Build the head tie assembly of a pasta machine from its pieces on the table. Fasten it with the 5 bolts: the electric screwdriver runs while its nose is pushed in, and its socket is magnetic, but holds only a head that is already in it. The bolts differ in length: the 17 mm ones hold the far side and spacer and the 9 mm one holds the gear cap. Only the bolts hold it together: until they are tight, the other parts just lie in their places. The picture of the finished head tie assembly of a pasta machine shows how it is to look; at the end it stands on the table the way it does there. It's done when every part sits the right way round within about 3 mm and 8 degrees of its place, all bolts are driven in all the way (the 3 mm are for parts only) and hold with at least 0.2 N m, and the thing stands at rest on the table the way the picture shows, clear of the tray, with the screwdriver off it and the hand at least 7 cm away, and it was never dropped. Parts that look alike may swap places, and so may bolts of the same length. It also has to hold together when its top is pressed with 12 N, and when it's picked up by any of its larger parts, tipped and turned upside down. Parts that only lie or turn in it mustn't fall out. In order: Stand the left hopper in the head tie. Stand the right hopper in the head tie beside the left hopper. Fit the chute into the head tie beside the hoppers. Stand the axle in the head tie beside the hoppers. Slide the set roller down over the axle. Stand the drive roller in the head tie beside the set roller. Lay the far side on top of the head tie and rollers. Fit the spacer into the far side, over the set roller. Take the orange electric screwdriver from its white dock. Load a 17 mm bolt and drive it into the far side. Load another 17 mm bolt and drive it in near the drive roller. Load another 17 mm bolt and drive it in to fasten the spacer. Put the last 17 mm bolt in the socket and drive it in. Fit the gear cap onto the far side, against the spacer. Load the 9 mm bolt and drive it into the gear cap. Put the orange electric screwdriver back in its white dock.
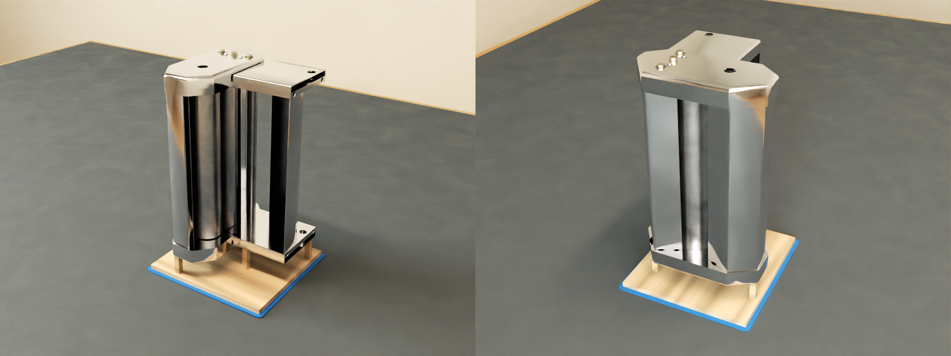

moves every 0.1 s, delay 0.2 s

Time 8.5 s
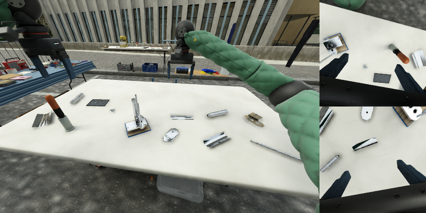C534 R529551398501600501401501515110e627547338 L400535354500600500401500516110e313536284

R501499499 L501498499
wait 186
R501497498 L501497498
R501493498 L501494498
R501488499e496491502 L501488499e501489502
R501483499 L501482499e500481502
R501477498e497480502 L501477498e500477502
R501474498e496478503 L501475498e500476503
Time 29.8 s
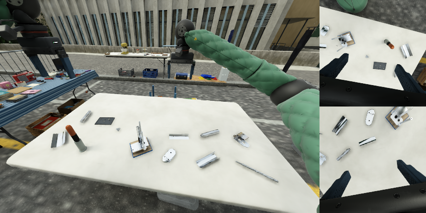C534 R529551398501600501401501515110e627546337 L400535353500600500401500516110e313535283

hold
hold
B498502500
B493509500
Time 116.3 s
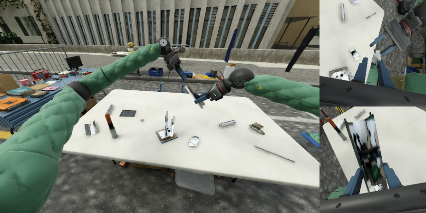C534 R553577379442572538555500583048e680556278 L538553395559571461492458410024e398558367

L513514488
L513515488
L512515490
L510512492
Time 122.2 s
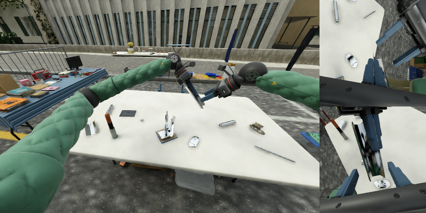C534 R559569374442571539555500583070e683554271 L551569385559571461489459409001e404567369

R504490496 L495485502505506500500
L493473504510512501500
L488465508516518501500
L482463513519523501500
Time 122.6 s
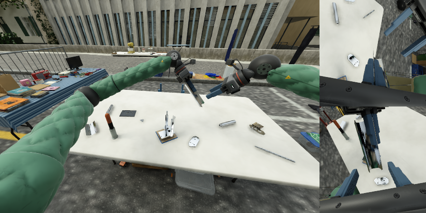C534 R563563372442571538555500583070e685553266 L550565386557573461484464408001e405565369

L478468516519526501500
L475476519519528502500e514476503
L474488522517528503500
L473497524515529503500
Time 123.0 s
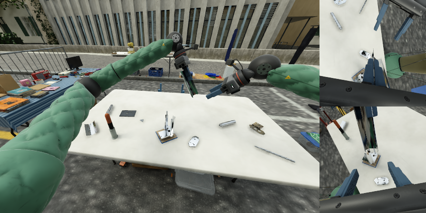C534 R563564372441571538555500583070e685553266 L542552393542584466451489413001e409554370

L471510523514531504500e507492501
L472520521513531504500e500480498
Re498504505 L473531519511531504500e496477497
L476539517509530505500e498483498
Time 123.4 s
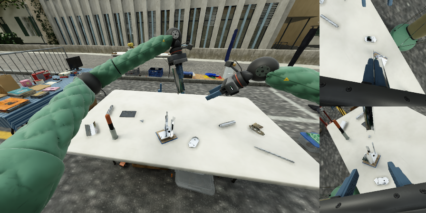C534 R563565372441571538555500583070e685553266 L531554404523593471418503443001e411548370

L480545514508528505500e503493500
L485549510505523504500
L490548507503517503500
L496541502502511502500
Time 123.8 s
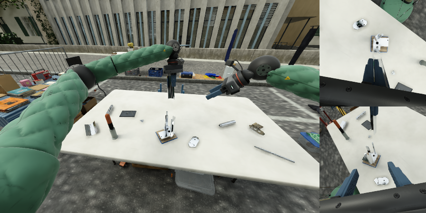C534 R563564372442571538555500583070e685551266 L521572412505597477401501484001e407538369

L498542496501506501500e506520503
Re499500504 L500540494501502501500
L499538494e504522502
Re498500504 L499539494
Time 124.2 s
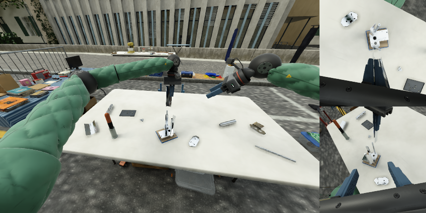C534 R563563372441571538555501583070e685552266 L520591412499598478400499499001e407545369

L499542497
L500538498
L499537495
L499533493e504518500
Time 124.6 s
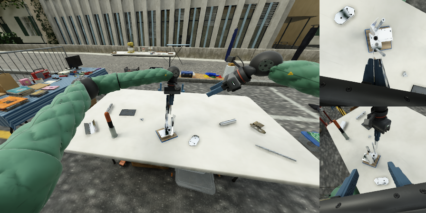C534 R563561372441571538555500583070e685549266 L520607411498598479400498499001e406553370

Re499502505 L499525494
L499519495
L498514497
L499509498
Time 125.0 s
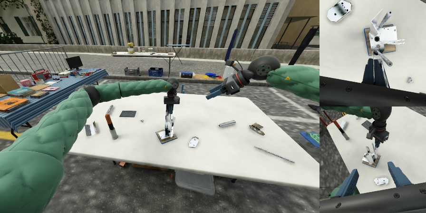C534 R563566371441571538555500583070e685553266 L520626409498598479400498499001e406564369

L499504499
L498503498
hold
hold
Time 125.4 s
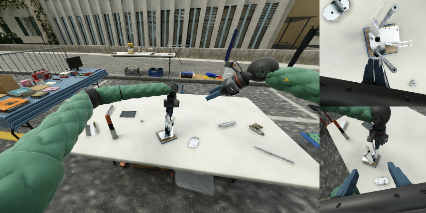C534 R563566372441571538555500583070e685554266 L520630408498598479400498499001e406566369

hold
hold
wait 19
L500499497
L500501495
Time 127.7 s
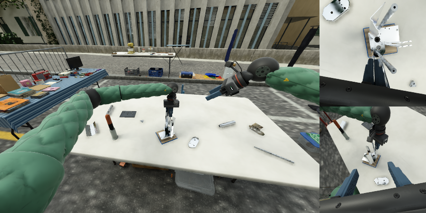C534 R563566372441571538555500583070e685554266 L520630408498598479400498499001e405567369

L500502494
L499502495
L499502497
L499501498
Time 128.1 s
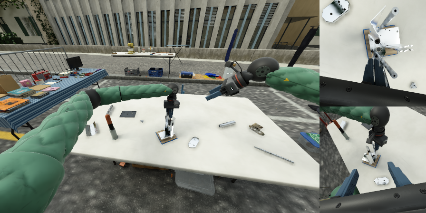C534 R563566372441571538555500583070e685554266 L520632406498598479400498499001e405567369

L499501498
L499501498
L499501499
L499501499
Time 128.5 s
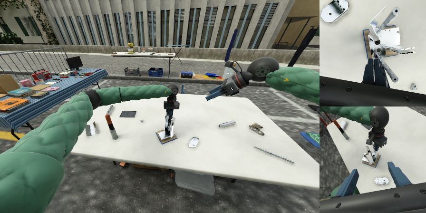C534 R563566372441571538555500583070e685554266 L520633406498598479400498499001e405568369

L499501499
L499498499
hold
hold
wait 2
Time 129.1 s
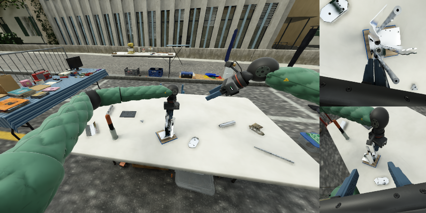C534 R563566372441571538555500583070e685554266 L520634406498598479400498499001e405568369

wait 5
L499499499
L500500499
L500501498
L500501499
hold
L499501500
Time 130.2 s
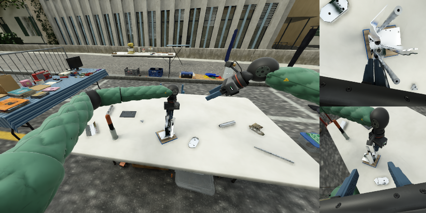C534 R563566372441571538555500583070e685554266 L521634406498598479400498499001e405568369

L499501501
hold
hold
L500500500
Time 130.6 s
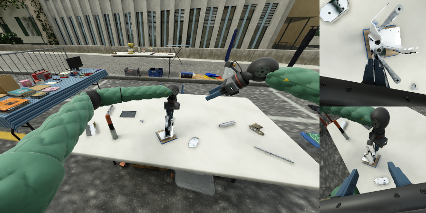C534 R563566372441571538555500583070e685554266 L521634406498598478400497499001e406568369

L500500501
hold
L499500501
L499500501
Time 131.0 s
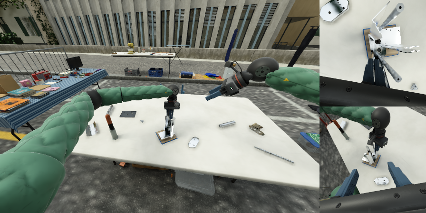C534 R563566372441571538555500583070e685554266 L521634407497598478400497499001e406568369

hold
L499501501
L498501501
L497500500
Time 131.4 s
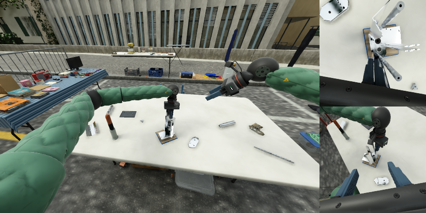C534 R563566372441571538555500583070e685554266 L521634407497598478400497499001e406569369

L497500500
hold
hold
hold
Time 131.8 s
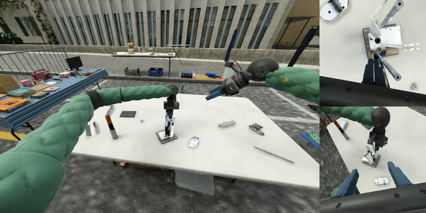C534 R563566372441571538555500583070e685554266 L520634407498597478400498499001e406569369

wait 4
L498499499502501499500
L498499497505501499500
L498499495507501499500
L499499495506501499500
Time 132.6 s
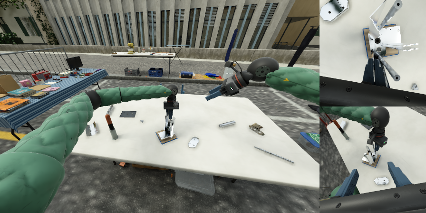C534 R563566372441571538555500583070e685554266 L520634407499598479400499499001e405569369

L500499496505500500500
L501499496505497500500
L500498497504496500500
L499498497503499499500
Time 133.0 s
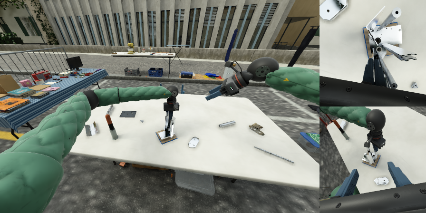C534 R563566372441571538555500583070e685554266 L520634405499599487400499499001e403568368

L499499497502502499500
L499499496501504499500
L499499496501506499500
L499498496501505499500
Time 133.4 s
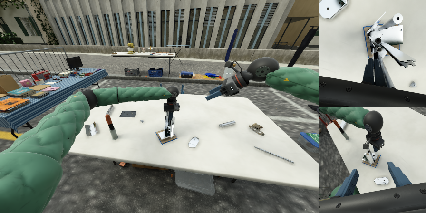C534 R563566372441571538555500583070e685554266 L520634404499600491400499498001e402567368

L499499497502502499500
L499500497503498499500
L499500497504496499500
L499501496505497499500
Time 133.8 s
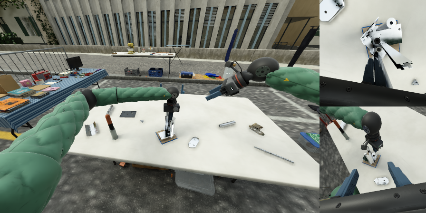C534 R563566372441571538555500583070e685554266 L520634403500600494400500503001e401567368

L499501495504498499500
L499501497502500500500
L499501498500501500500
hold
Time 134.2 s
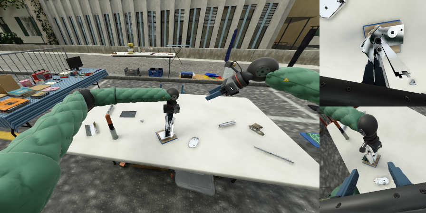C534 R563566372441571538555500583070e685554266 L520635402500600501400500499001e399567367

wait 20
L499499498499501500514
L499499498499501500509
hold
hold
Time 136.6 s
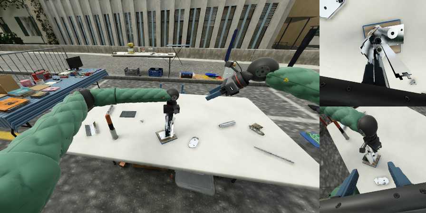C534 R563566372441571538555500583070e685554266 L520635402500600501400500499001e399567367

hold
hold
L499495500
L499484499
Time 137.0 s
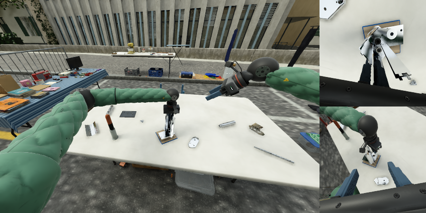C534 R563566372441571538555500583070e685554266 L520635402500600500400500500009e399567367

L500474499
L499467499
L498465499
L499465498
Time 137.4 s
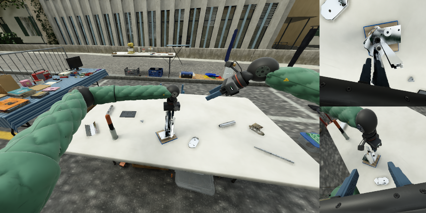C534 R563566372441571538555500583070e685554266 L520627402500600500400500500009e399564367

L499465498
L499469499e505485502
L499474499
L499485499
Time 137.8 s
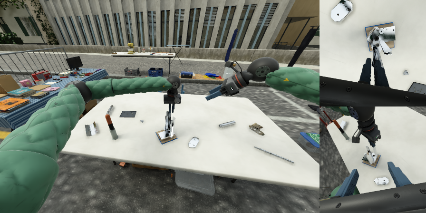C534 R563566372441571538555500583070e685554266 L520613401500600500400500500009e398557368

hold
hold
hold
hold
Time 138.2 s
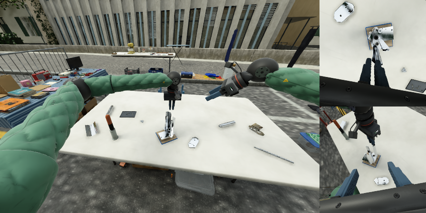C534 R563566372441571538555500583070e685554266 L520608402500600500400500500009e398553368

hold
hold
L499498499
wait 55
L498497499501497500505
L494494499501492500500
L488490499501486500510
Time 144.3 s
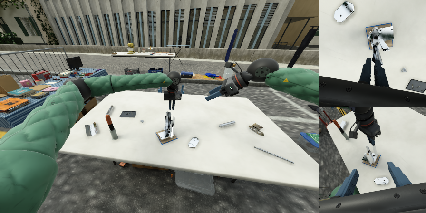C534 R563566372441571538555500583070e685554266 L520608401500600500400500500009e398553368

L480487500502478501500
L473485500502472501508
L465483501502468501500
L461484501503468501508
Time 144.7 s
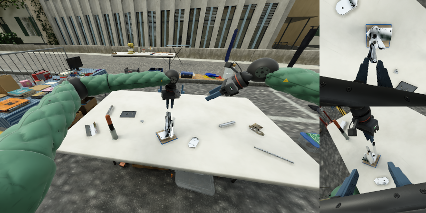C534 R563566372441571538555500583070e685554266 L515605402499600502402500479019e394551366

L458487501503468500500
L454489500503468500508e468495484
L450489500504468500500
L449489500504468500508
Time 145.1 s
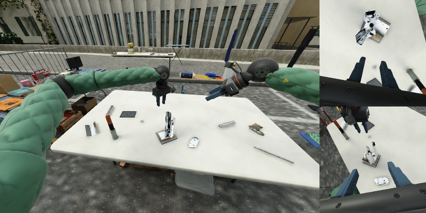C534 R563566372441571538555500583070e685554266 L499599402497600505424501435035e381548361

L448491500503469499500
L448496500503472499507
L445496502504472499500e466500476
Re498500505 L445497502504472499507
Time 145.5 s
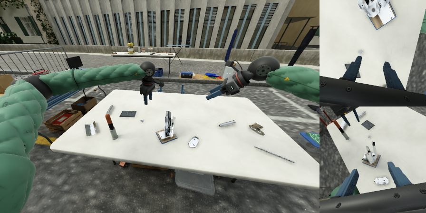C534 R564565372441571538555500583070e685554266 L478594403495599509464506407051e364545351

L444500502504472499500
L445504502504473499507e471506473
L446500503504474498500
L448502502504474498506
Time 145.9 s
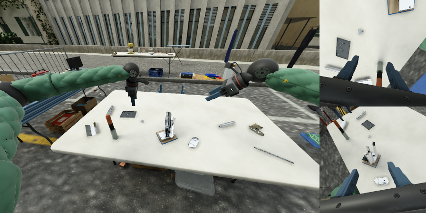C534 R564566372441571538555500583070e686554266 L454595404492599512506513401065e347548338

L447503502504473498500
L448505503504474498507
L447508503505474498500e480505473
Re498502505 L447510502505474498507
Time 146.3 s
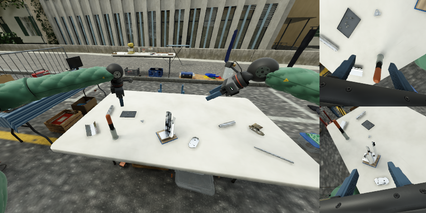C534 R564566372442571538555500583070e686554266 L431596406490598514546517413078e334549324

L448510502505473497500
L451510502506473497508
L451514501506472497500
L452516502506471496506
